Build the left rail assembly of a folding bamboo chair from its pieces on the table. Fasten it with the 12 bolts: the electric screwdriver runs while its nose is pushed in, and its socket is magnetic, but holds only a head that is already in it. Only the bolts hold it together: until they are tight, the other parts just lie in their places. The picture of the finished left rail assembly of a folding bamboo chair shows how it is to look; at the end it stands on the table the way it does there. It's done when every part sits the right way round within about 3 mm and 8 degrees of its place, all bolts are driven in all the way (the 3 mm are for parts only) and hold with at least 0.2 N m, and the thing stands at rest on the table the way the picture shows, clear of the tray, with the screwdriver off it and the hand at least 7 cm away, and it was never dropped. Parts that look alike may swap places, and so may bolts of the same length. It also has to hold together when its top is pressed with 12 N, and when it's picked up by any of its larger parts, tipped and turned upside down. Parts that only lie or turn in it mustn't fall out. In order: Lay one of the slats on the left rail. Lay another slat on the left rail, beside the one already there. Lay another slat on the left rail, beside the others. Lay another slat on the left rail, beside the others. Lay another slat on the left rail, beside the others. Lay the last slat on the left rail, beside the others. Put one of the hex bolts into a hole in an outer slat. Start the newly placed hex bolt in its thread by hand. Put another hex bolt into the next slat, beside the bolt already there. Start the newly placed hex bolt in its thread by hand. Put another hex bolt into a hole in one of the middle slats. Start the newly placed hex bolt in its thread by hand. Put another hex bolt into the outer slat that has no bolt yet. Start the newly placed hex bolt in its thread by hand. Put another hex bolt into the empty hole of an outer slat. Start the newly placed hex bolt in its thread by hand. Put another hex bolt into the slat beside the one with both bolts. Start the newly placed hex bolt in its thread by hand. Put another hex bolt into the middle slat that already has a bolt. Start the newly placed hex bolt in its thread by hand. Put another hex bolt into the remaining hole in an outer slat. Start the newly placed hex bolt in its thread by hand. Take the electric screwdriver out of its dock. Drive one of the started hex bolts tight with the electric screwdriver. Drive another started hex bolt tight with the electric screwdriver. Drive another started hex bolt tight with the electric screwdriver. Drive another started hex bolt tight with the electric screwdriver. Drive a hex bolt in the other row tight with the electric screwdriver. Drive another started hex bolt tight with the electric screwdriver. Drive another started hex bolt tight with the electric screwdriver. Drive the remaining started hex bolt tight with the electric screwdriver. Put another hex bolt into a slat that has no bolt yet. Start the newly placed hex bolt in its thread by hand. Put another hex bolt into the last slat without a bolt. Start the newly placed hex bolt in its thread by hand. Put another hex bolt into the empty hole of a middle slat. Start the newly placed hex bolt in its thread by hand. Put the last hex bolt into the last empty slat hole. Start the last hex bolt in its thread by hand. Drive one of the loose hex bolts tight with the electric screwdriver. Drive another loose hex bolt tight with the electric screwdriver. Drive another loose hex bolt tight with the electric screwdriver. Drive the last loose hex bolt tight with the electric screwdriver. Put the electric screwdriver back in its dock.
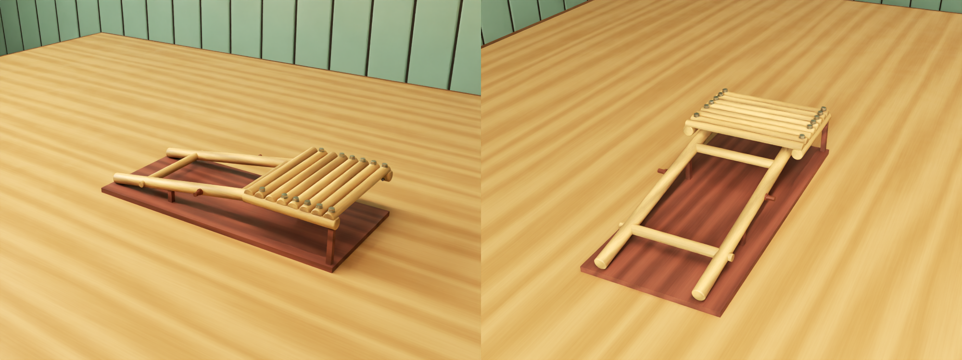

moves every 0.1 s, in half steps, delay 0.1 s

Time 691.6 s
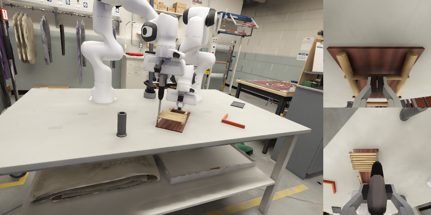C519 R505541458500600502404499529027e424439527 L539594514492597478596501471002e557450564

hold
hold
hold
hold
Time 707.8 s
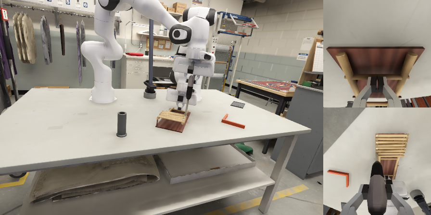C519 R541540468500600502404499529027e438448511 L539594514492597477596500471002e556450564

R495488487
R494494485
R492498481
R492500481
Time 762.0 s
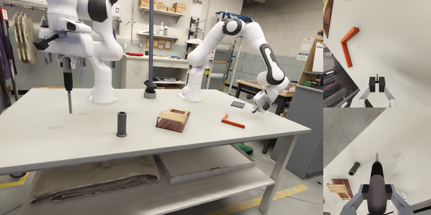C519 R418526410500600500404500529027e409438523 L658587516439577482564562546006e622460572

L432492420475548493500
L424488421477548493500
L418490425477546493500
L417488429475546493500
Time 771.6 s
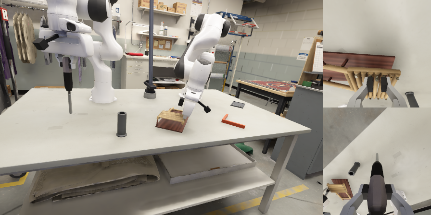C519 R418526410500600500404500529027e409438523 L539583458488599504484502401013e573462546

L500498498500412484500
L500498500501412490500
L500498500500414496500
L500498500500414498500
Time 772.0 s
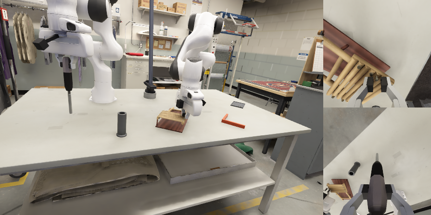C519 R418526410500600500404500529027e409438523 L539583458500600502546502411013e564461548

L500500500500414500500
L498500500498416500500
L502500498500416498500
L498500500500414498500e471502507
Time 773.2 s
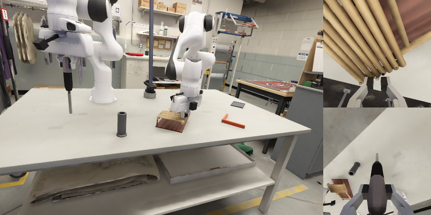C519 R418526410500600500404500529027e409438523 L539583458499600500574500568013e550462552

L500500500500418500500e473506509
L500500500500428500500
L500500500500444500500
L500502500500470500500
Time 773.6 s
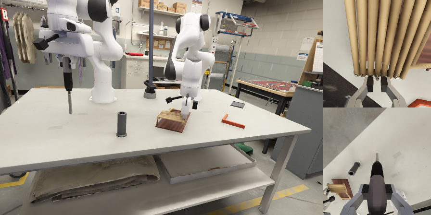C519 R418526410500600500404500529027e409438523 L539583458499600500515500599013e545463554

hold
hold
hold
L500498500500500500500
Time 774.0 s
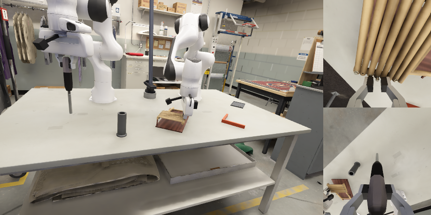C519 R418526410500600500404500529027e409438523 L539584458499600500502500600013e544464554

hold
hold
hold
L498500500
hold
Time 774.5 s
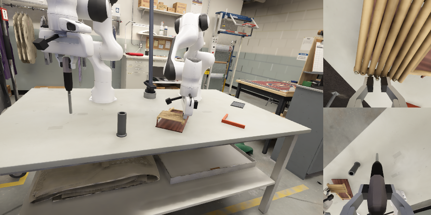C519 R418526410500600500404500529027e409438523 L538583458499600500502500600013e544464554

L498500500500500500497
L500500500500500500508
hold
L500500500500500500508
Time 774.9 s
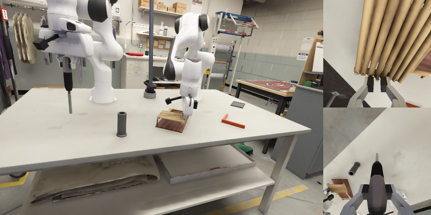C519 R418526410500600500404500529027e409438523 L538583458499600500502500600011e544464554

hold
L500500500500500500497
hold
hold
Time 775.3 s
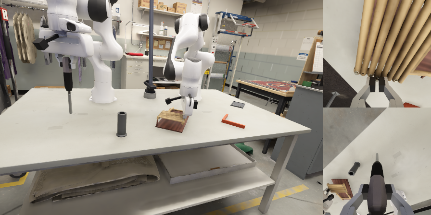C519 R418526410500600500404500529027e409438523 L538583458499600500502500600006e544464554

L500500500500502500500
L500502500500518500500
L500502500500540500500
L500504500500570500500
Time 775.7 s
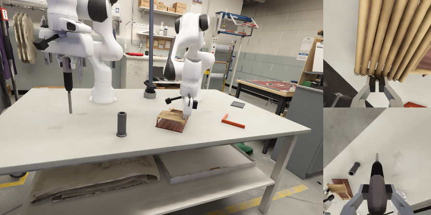C519 R418526410500600500404500529027e409438523 L538583458499600500511500599006e544464554

L502504500500598500500
L502502500500612500500
L502502500500616500500
L502502500500616500500
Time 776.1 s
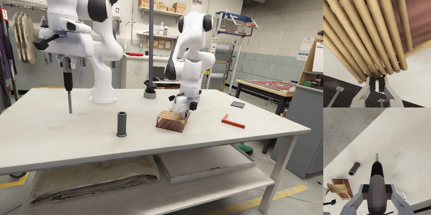C519 R418526410500600500404500529027e409438523 L538583458499600500573500568006e550463552

L502502500500616500500
L502502500500616500500
L502502500500616500500e523498494
L502500500500614500500
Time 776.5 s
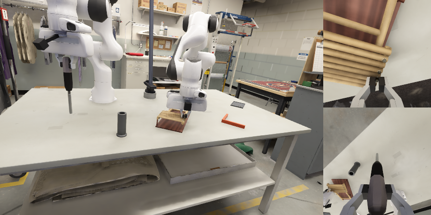C519 R418526410500600500404500529027e409438523 L538584458500600501599501489006e556462550

L500500500500614500500
L502502500500614500500
L500502500500616502500
L502502500500614502500
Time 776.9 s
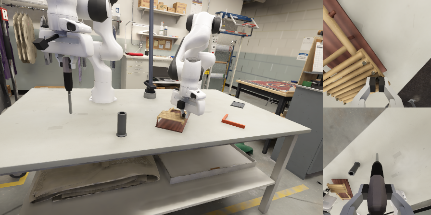C519 R418526410500600500404500529027e409438523 L538583458501600501565501424005e561462549

L500502500500614500500
L500502500500614500500
L500502500500616500500
L500502500500614500500
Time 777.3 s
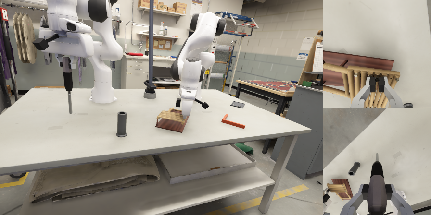C519 R418526410500600500404500529027e409438523 L538584458501600501475501403005e568462547

L500502500502614500500e525506493
L500502500502614500500
L502504500500614500500
L502504500500614502500
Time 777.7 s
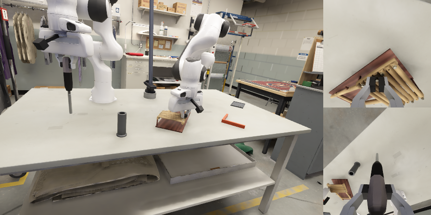C519 R418526410500600500404500529027e409438523 L538584458501600500411501455005e574463546

L502504500500616502500
L502504500500616500500
L502502500500614500500
L502502500502596500500
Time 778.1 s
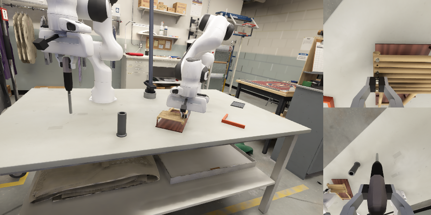C519 R418526410500600500404500529027e409438523 L538584458501600499404501528005e581465545

L502502500502572500500e515508496
L502502500500542500500
L500498500500516500500
L502498500
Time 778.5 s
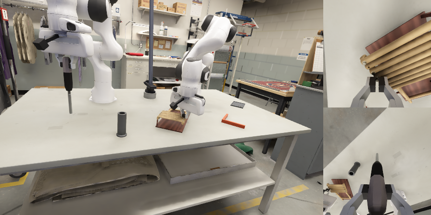C519 R418526410500600500404500529027e409438523 L538584458500600500434500575005e585466544

L500496500
hold
L500496500
hold
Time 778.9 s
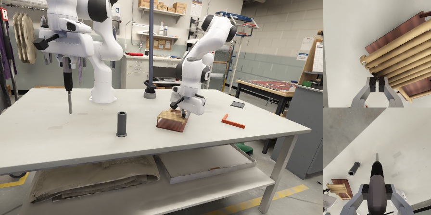C519 R418526410500600500404500529027e409438523 L539583458500600500434500575005e585466544

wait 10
L500502500
L500504500500500500508
hold
hold
hold
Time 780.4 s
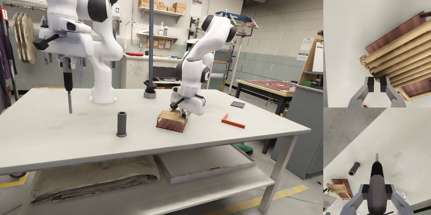C519 R418526410500600500404500529027e409438523 L539584458500600500434500575013e585466544

hold
hold
hold
hold
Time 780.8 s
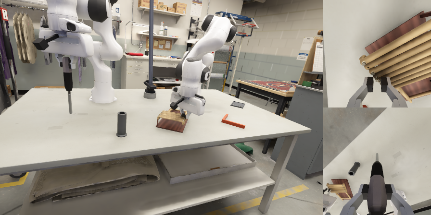C519 R418526410500600500404500529027e409438523 L539584458500600500434500575013e585466544

hold
hold
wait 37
L500498500
L500492500
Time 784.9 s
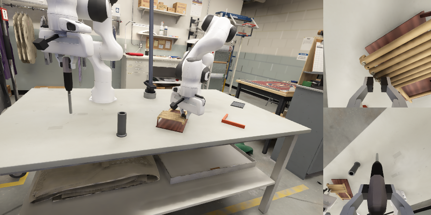C519 R418526410500600500404500529027e409438523 L539584458500600500434500575013e585466544

L502480500
L506472503500494500509
L515464506500484500500
L527462513500472500500
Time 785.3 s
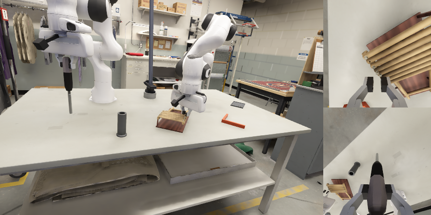C519 R418526410500600500404500529027e409438523 L539579459500600500432500573013e585464546

L542462521500460500500
L553470530500446500500
L567480535500434500500
L572492540502428500500
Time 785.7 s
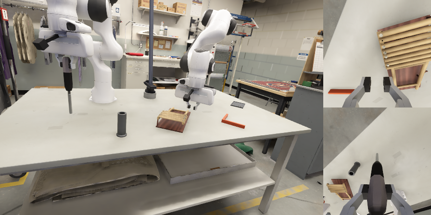C519 R418526410500600500404500529027e409438523 L549572464500600499412501547022e586456553

L580498545502424500500
L581500547502422500500
L585500547500422500500
L583500549500422500500
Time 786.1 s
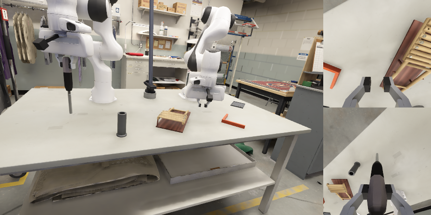C519 R418526410500600500404500529027e409438523 L565572474500600500400500492022e586449563

L583500551500422498500
L579500553500424498500
L579500553500424498500
L579498553500424498500
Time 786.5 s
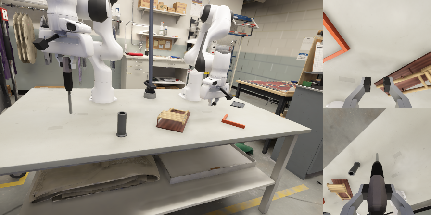C519 R418526410500600500404500529027e409438523 L582572485501600500421501439022e585444571

L579498553498424498500
L579498555498424496500
L576500557499426492500
L572498560497430490500
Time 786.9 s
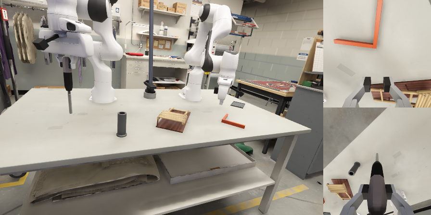C519 R418526410500600500404500529027e409438523 L598571497503600500466501406022e585441579

L576498564498438486500
L581498569500448484500
L581498573502458480500
L578498577504466478500
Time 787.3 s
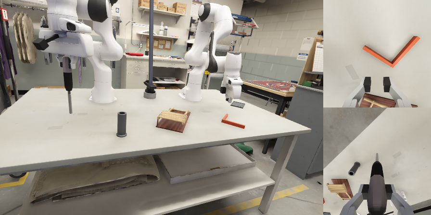C519 R418526410500600500404500529027e409438523 L614571511513599502509501400022e584438586

L578502581504474478500
L580504583505482476500
L578504581507488477500
L576502577507492477500
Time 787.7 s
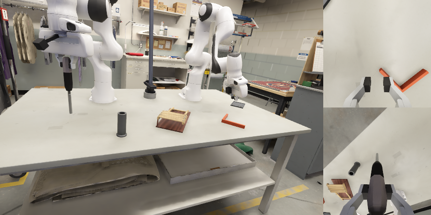C519 R418526410500600500404500529027e409438523 L630571528529595508527500404022e584437592

L574500576509496477500
L574498580506498479500
L571498584506500479500
L567500588508500479500
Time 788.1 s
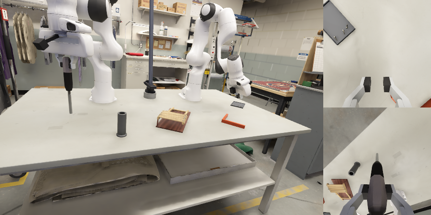C519 R418526410500600500404500529027e409438523 L645571545543589513530500405022e586437597

L561502585509500477500
L557506583506500479500
L556514580506500481500
L556524578506500481500
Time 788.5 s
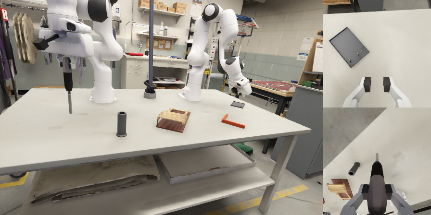C519 R418526410500600500404500529027e409438523 L658572563556581517529500404022e588436600

L551538570506500483500
L544552559505500487500
L533566546505500488500
L525572533505500490500
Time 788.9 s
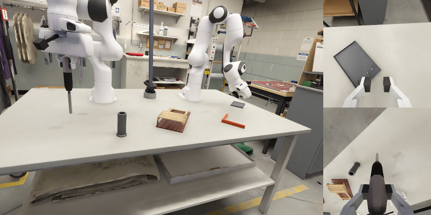C519 R418526410500600500404500529027e409438523 L668581577565574520529500404022e599439596

L516566520
L511552511502500496500
L506532505
L502518500
